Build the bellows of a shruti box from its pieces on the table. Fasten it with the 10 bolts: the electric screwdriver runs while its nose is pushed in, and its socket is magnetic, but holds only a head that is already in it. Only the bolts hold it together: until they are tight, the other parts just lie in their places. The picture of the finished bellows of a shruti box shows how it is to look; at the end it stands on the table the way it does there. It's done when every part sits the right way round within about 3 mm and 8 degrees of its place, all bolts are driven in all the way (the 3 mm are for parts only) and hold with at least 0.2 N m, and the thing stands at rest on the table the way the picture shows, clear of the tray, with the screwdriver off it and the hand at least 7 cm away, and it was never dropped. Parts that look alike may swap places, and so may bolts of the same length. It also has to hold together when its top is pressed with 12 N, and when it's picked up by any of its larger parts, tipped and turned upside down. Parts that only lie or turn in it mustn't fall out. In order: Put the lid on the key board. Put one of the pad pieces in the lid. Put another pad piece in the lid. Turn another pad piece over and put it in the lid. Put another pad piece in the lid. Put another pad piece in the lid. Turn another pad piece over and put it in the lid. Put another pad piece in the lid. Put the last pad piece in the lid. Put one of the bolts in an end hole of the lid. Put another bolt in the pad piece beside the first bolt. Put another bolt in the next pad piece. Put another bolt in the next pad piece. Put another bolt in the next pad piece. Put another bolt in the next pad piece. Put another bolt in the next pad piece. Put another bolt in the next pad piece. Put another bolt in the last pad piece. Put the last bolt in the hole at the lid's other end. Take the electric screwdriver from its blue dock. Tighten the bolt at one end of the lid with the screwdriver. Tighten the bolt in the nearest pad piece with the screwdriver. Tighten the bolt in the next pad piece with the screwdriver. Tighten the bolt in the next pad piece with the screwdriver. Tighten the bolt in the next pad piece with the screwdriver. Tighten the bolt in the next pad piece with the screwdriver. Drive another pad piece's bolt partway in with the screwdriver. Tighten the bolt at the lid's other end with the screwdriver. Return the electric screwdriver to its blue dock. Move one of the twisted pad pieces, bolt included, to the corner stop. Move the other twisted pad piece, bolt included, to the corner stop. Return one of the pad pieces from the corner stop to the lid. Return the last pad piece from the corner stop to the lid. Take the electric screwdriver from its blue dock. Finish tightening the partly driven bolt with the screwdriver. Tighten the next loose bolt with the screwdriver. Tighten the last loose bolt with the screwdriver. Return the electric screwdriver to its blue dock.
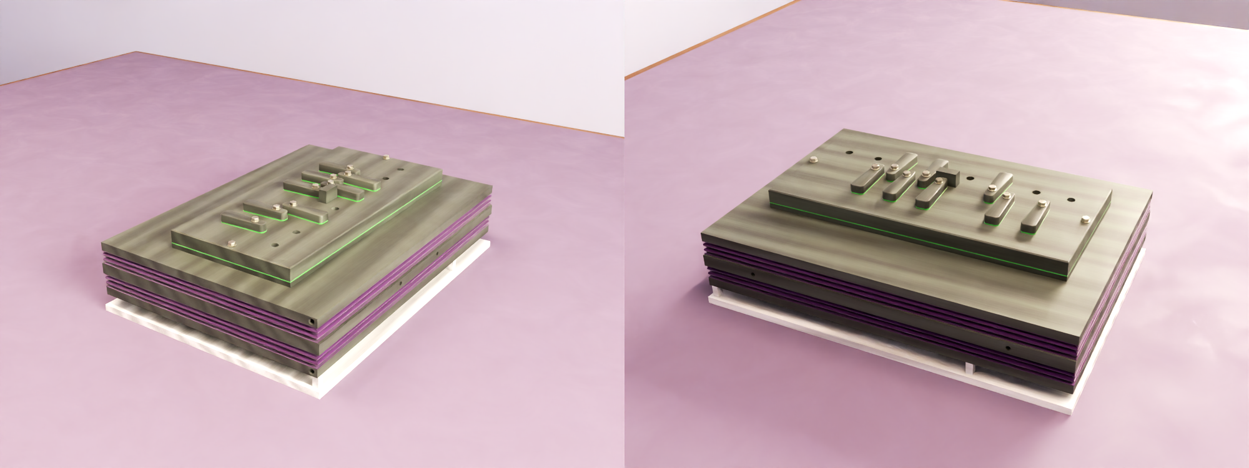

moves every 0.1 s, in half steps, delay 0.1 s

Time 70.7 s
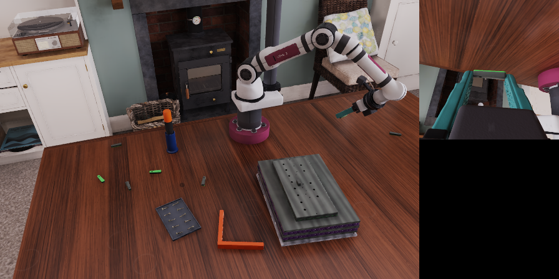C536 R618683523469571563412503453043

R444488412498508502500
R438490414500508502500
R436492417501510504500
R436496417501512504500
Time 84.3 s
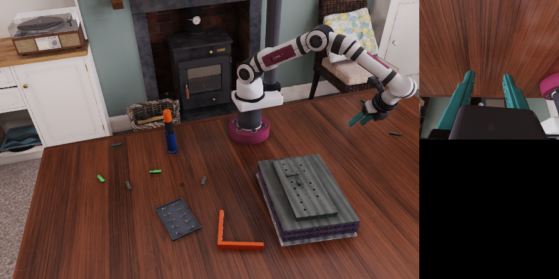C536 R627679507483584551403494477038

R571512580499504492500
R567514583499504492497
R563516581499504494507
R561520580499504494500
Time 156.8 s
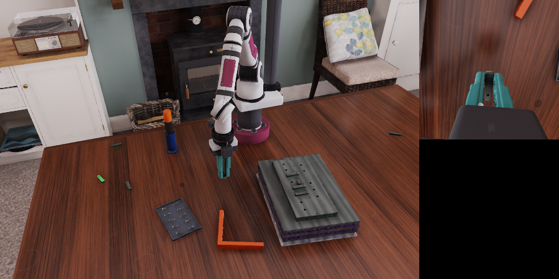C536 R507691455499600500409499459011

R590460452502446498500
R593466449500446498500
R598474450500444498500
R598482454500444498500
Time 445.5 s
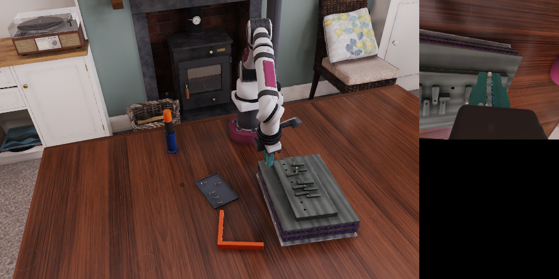C536 R541677452497595530468471590006

R575504472461464536500
R575508474456466529500
R574514478454468519500
R566518484461472512500
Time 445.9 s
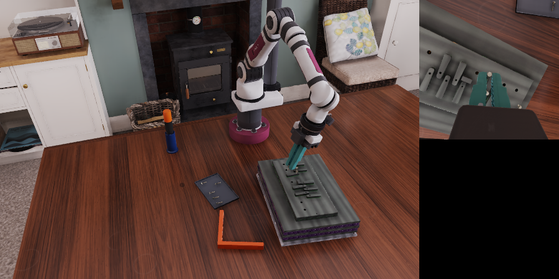C536 R559679447470595490447492585006

R550522486471478507500
R531526491480486503500
R514526496490492500500
R502520500
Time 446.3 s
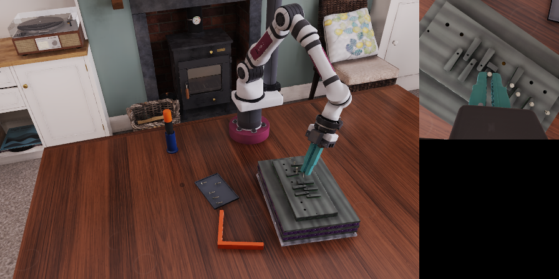C536 R565684445469592476440501580006

R498512500
R498506498
hold
hold
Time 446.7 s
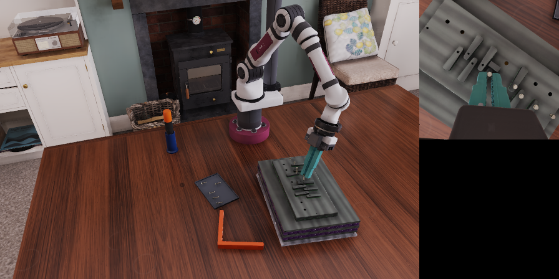C536 R565685445469592476439501580006

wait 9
R500502500
R502504500
R500506500
R500508500
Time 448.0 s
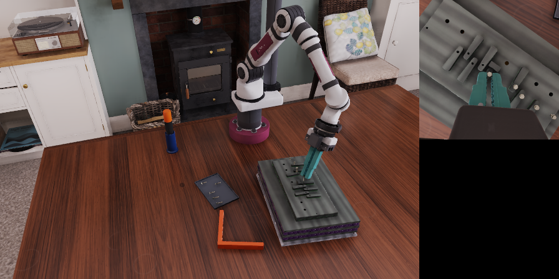C536 R565686445469592476439501580006

R500508500
R500506500
hold
R500502500
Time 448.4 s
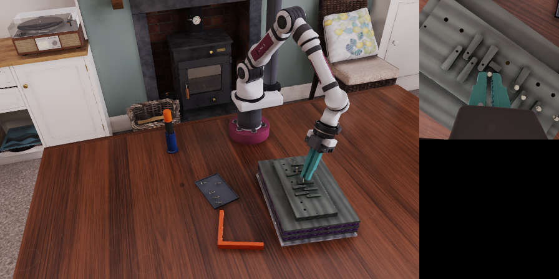C536 R565687445469592476440501580006

hold
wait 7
R500500498
R500498498
R500496498
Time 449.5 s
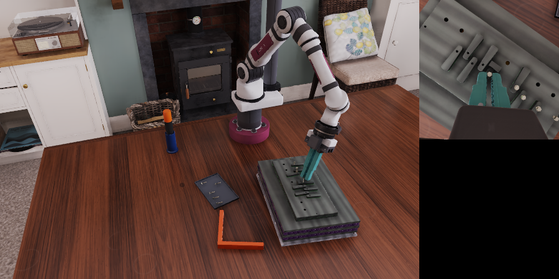C536 R565687444469592476439501580006

R500496500
R500498500
hold
R500504500
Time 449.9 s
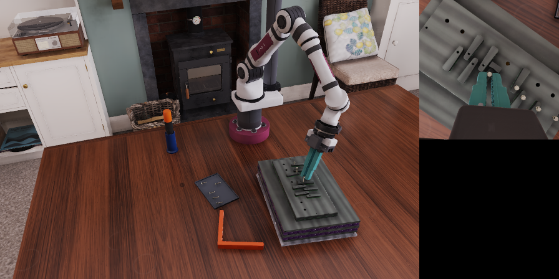C536 R565687444469592476439501580006

hold
R500504500
R500504498
hold
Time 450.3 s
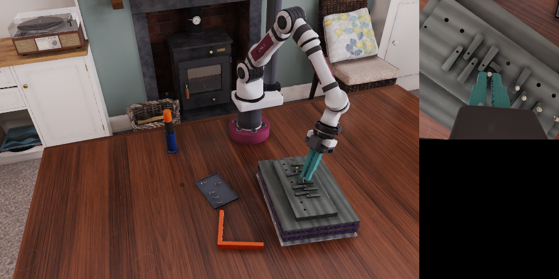C536 R565688444469592476440501580006

R500502500
hold
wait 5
R500502500
R500504500
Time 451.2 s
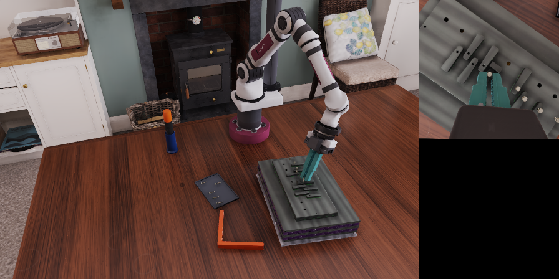C536 R565688444469592476439501580006

R500504500
R500506500
R498506500
R498504500
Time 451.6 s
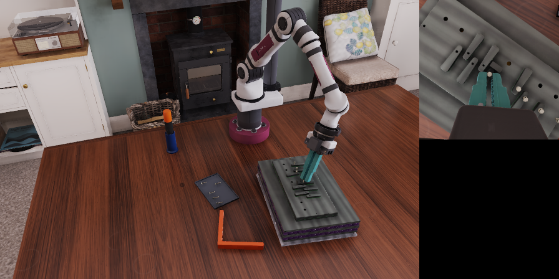C536 R565689444469592476439501580006

hold
R500502502500500500515
R500500500500500500506
R500500500
